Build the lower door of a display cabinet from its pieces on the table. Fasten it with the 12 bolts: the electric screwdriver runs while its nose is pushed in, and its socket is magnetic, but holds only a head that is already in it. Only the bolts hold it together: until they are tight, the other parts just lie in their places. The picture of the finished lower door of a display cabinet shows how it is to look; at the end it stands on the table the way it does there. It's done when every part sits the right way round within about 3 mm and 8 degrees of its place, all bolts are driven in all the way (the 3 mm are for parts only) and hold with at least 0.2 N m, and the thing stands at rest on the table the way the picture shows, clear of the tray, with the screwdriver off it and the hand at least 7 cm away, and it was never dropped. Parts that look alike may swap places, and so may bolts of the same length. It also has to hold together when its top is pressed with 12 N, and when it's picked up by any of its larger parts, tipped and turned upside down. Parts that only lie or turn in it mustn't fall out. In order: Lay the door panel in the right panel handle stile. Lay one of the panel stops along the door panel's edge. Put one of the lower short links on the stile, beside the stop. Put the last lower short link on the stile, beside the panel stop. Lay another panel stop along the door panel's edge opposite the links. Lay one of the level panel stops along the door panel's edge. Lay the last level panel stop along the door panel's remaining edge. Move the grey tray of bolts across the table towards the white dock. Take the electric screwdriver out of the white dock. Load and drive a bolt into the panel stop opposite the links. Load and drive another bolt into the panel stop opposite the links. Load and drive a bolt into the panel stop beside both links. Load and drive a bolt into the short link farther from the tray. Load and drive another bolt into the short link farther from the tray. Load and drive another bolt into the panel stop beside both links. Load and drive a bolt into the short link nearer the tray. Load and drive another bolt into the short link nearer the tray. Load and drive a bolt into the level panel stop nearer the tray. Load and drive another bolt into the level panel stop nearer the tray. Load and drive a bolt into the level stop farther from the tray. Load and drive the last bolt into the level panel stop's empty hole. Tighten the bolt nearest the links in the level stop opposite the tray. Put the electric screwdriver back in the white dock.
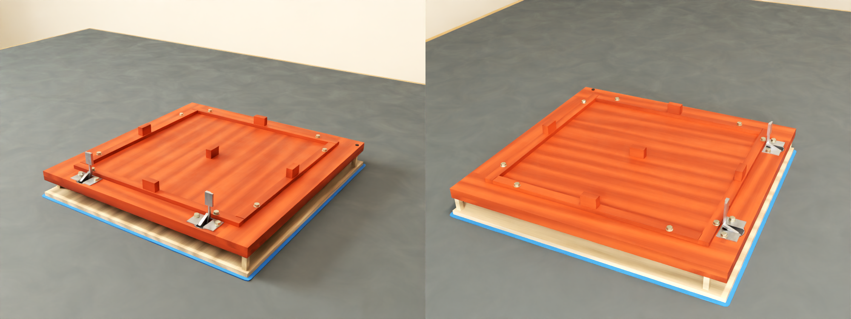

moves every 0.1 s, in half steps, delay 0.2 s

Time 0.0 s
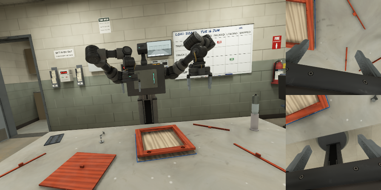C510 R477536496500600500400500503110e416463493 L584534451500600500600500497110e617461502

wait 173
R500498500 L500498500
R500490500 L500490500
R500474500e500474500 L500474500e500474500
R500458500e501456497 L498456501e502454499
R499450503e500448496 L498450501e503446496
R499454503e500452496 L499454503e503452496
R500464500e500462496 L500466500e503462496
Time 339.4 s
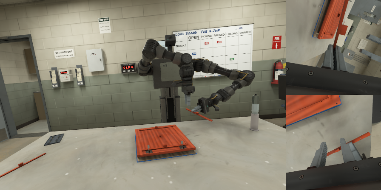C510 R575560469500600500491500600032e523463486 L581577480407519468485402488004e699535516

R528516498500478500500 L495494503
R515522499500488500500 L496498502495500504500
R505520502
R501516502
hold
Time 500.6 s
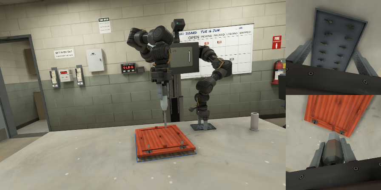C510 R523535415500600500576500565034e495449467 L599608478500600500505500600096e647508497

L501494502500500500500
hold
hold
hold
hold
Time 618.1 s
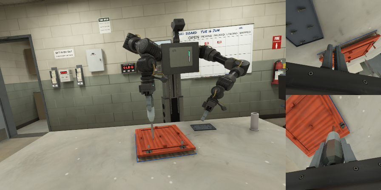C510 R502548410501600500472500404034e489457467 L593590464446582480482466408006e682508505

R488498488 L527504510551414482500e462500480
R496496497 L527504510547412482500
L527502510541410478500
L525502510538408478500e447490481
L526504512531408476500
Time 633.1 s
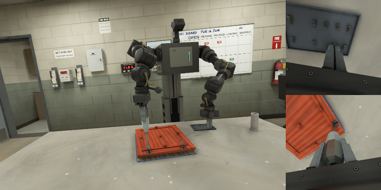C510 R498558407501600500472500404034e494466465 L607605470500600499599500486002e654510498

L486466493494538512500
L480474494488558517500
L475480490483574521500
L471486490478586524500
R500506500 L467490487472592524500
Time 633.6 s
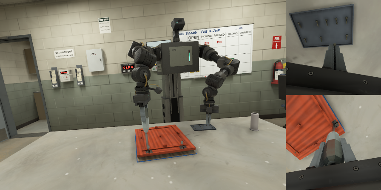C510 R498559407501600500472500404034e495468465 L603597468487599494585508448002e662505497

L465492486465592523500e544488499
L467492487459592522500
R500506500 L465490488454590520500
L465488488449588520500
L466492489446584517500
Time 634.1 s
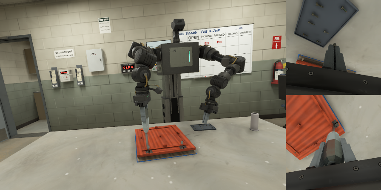C510 R498559407501600500472500404034e495469465 L595595465460590485519492402002e672502498

L468492489441580515500e515498504
R500506500 L467490487436578515500
L470490488431574513500
R500506500 L470490488426570511500
L470490488423566510500
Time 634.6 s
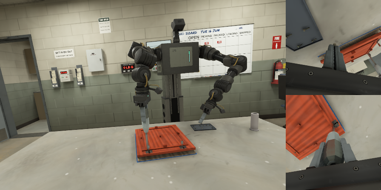C510 R498559407500600500472500404034e495469465 L586592462436573478457442431002e676503499

L470488488418560510500e497536517
L470488488416556509500e499548525
L470488488410552507500
L470488488408546506500e484548523
R500506500 L471488490407540504500
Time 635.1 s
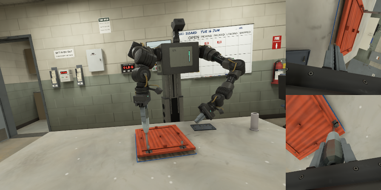C510 R498559407500600500472500404034e495469465 L579589459419552473445417505002e675509502

L469488490405536505500e471554527
L471486490404530503500
L473490490404524503500
R500506500 L476490491415518503500
L480492494431512504500
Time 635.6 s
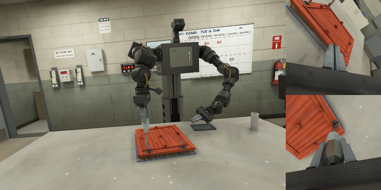C510 R498559407500600500472500404034e495469465 L571586456407522469463462585002e665523509

L487494495451508503500
R500506500 L492498497466504503500
L496498497483500501500
L499498498494500501500
hold
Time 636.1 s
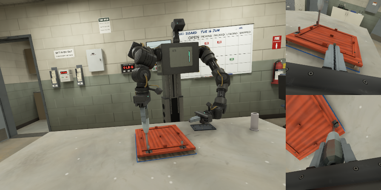C510 R498559407500600500472500404034e495469465 L568585455405507470470499595002e656531514

R500506500
hold
R500506500
hold
L500502500
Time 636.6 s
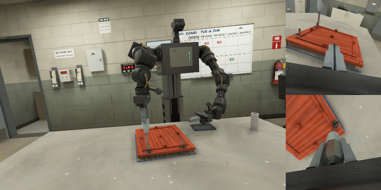C510 R498559407500600500472500404034e495469465 L568584455405507470470500595002e655532514

R502506499
R500506500
R500508500
hold
hold
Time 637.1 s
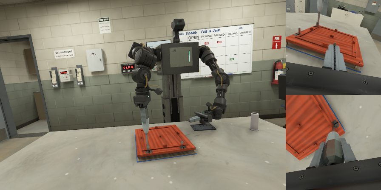C510 R498560407500600500472500404034e495470465 L568584455405507470470500595002e655532514

hold
hold
hold
hold
hold
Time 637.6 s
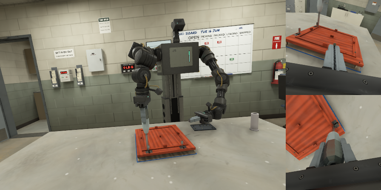C510 R498560407500600500473500404034e495470465 L568585455405507470470500595002e655532514

hold
hold
hold
hold
hold
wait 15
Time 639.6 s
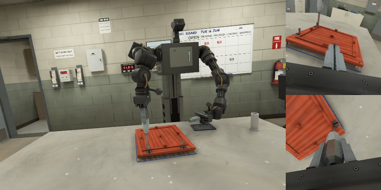C510 R498560407500600500472500404034e495470465 L568584455405507470470500595002e655532514

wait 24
R500502500
R500498500
R500486500
R502470499
R503450501
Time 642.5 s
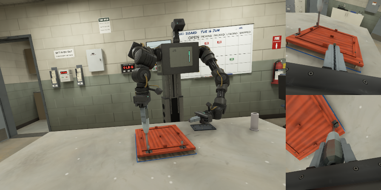C510 R498559407500600500473500404034e495469465 L568585455405507470470500595002e655532514

R505438506e488454503
R517440516 Le500498500
R530446526e472454511
R550466540 Le513502490
R575470546e477468513
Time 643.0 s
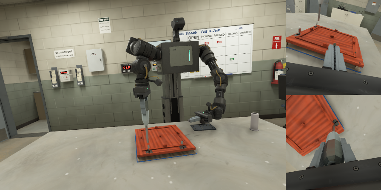C510 R500547408500600499472500404034e489460467 L568585455405507470470500595002e654532515

R586482559 Le514502491
R594474562e498464505
R593478565
R590482564
R590482559e530474493
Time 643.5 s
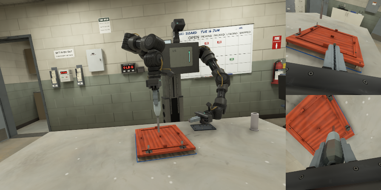C510 R517542420500600499472499404034e486453469 L568584455405507470470500595002e656531514

R591486561e540468490
R591486561
R592484563
R589484562e552484489
R588484560e562468491
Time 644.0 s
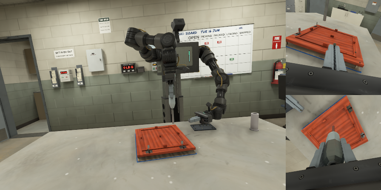C510 R543538437500600499472499404034e495447467 L568585455405507470470500595002e655532514

R586484559
R582484556e564480494
R564488547
R542490533
R522492518
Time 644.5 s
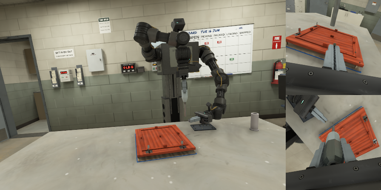C510 R562535451500600499472499404034e507443465 L568585455405507470470500595002e655532515

hold
hold
hold
hold
hold
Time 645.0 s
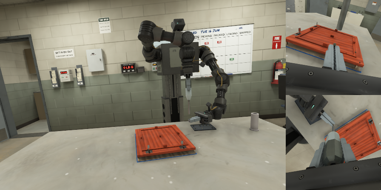C510 R568534455501600499473499404034e512442465 L568585455405507470470500595002e655532514

hold
hold
hold
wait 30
R501506502
R501516502
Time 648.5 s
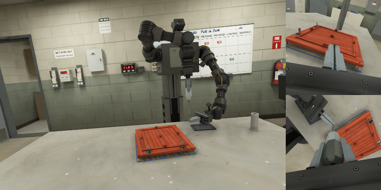C510 R568534455501600499473499404034e512442465 L568585455405507470470500595002e655532514

R501528502
R500532500
R500528500
R500520500 L500498500
R501512502
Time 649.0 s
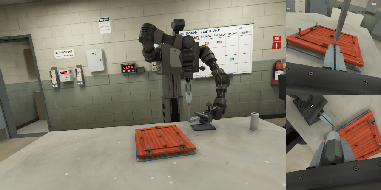C510 R568541455500600499473500404034e513447464 L568585455405507470470500595002e655532514

R502508504
R501508502
R501510502 L498494501
R499510503
R499510503
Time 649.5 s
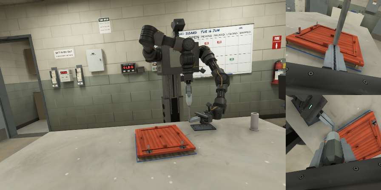C510 R569543455500600499473500404034e513449463 L568585455405508470470500595002e655532514

R500504500
R500500500
R501496502
R501496502 L501496502500500500505
R501496502
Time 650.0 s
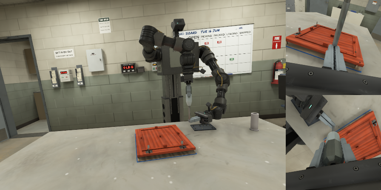C510 R569543455500600499473500404034e513449463 L568585455405507470470500595002e655531514

hold
hold
hold
L500500500499500503500
hold
hold
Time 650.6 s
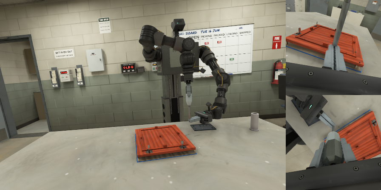C510 R569542455500600499473499404034e513448463 L568584455405507470470500595002e655531514

hold
L501498502
hold
hold
hold
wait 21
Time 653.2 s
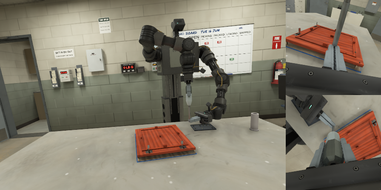C510 R569543455500600499473500404034e513448463 L568585455405507470470500595002e655532514

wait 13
L500498500500500500514
L500498500500500500506
hold
L501502502500500500495
R500498500 L501500502500500500497
hold
L500500500
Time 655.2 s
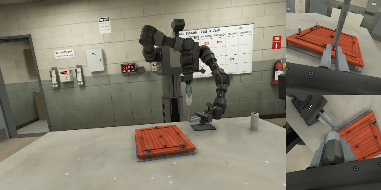C510 R569543455500600499473499404034e513449463 L568584455405507470470500595010e655532514

hold
hold
R501496502
L501500502
R503494501 L506498504
R500490500 L514498507
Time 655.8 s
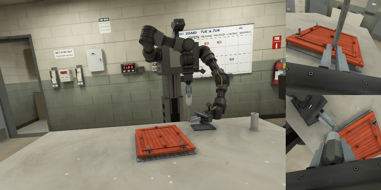C510 R569543455500600499473499404034e513449463 L568584455405507470470500595010e655532514

R493484494 L524500509508498498500
R481482489e491480504 L530502512519498498500
R464482475499500503500 L532502511537494498500e561474489
R446488461 L527502511555490498500
R428498450 L523504511574486498500
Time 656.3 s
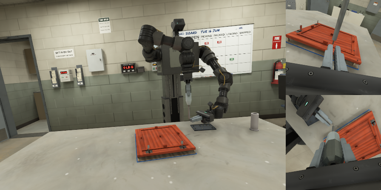C510 R567541454501600499473500404034e511446464 L573585457405511469469491595005e665527512

R417506442 L518506509590482497500
R411510438 L515508508598474498500
R412508440e452504512 L513508509600468497500
R410508441 L514508511599460495500
R410506441 L517506512597456494500
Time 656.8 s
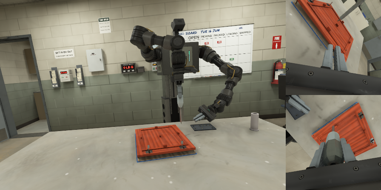C510 R547542439501600500473500404034e496448467 L578586459411535470454432557005e678518508

R408506437 L517506512592450494500e511472486
R410508436 L516506510590444493500
R414508435 L514506511586438490500
R415506436 L514506511583434489500
R415504438 L517506512579430489500
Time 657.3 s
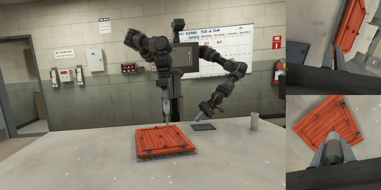C510 R526544425501600500473501404034e490450468 L582588462424560474445420476005e681513506

R415504438 L519508511574424489500
R419508441e527538487 L519508511569420487500e469494486
R431512448 L517508512564416485500
R448522465 L519504511560412482500
R468528475 L519506513555410481500
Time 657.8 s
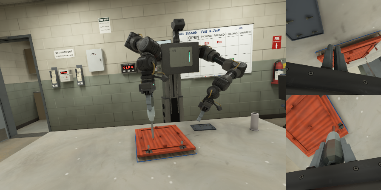C510 R504546409501600500473501404034e492456467 L586590464446582481481466408005e676511504

R486530489 L519504513548408480500
R496528497 L519504513543406478500e436490482
R501520502 L519502513537404476500
R499512503 L518502514532402474500e428478479
R498504501 L514512516524412475500e432470479
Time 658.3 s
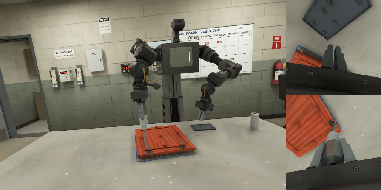C510 R496555403501600500472500404034e500467464 L592591467476597490564508423005e660511499

L514518511516426477500e437464479
L512524507511446481500e447476487
L509524505507464488500
L504522505504480494500
L502520504
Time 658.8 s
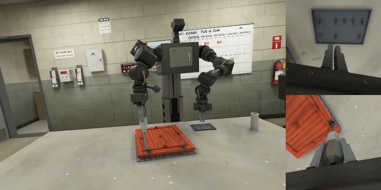C510 R496556403501600500472500404034e500468464 L595594470497600498597502477005e648505496

hold
L500504500
R501496502
hold
hold
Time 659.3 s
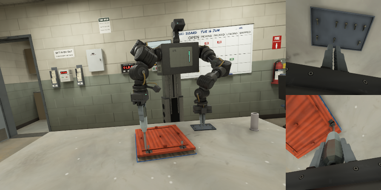C510 R496556403500600500472500404034e500468464 L595599470500600500599500485005e645507497

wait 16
R501498502
R502500504
R502502504
R502502504
R501500502
R500500500
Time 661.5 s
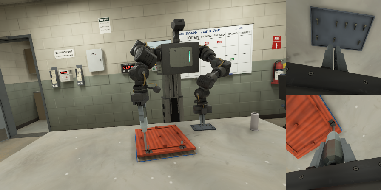C510 R496557404501600500472500404034e499468464 L595599470500600500599500485005e645507497

R500500500
R501502502
R501502502
R501502502
R501500502
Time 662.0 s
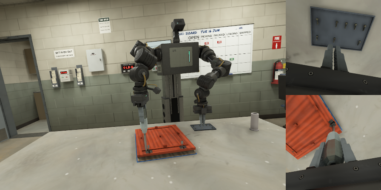C510 R496558404500600500472500404034e499469464 L595599470500600500599500485005e645507497

R501500502
R501500502
R500500500
R501502502
R501504502
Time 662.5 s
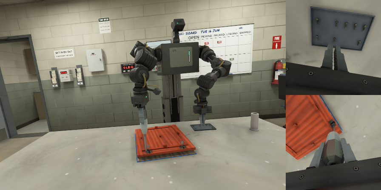C510 R496559404500600500472500404034e499469464 L595599470500600500599500485005e645507497

R500498500
hold
R500498500
hold
hold
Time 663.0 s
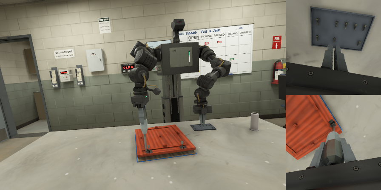C510 R496559404501600500472500404034e499469464 L595599470500600500599500485005e645507497

hold
hold
hold
hold
hold
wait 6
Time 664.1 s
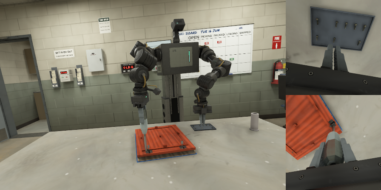C510 R496559404500600500472500404034e499469464 L595599470500600500599500485005e645507497

hold
hold
hold
hold
hold
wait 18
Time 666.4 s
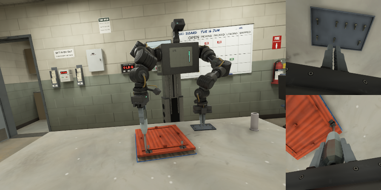C510 R496559404500600500472500404034e499469464 L595599470500600500599500485005e645507497

hold
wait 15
R501500502 L501506502
R501502502 L501514502500498500500
R501504502 L501524502500496500500
R500506500 L500532500500496500500
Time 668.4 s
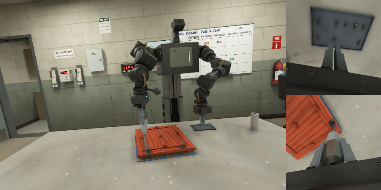C510 R496559404500600500472500404034e499469464 L595599470500600500599500485005e645507497

R500506500 L500534500
R500506500 L500528500500498500500
L500520500
L500512500
L500506500
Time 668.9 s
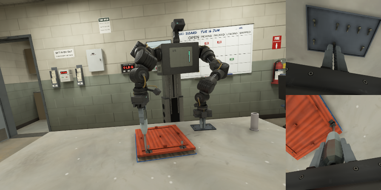C510 R496559404500600500472500404034e500470464 L596606470500600500599500488005e642511499

R501506502 L500502500500500500497
hold
hold
R498506501
hold
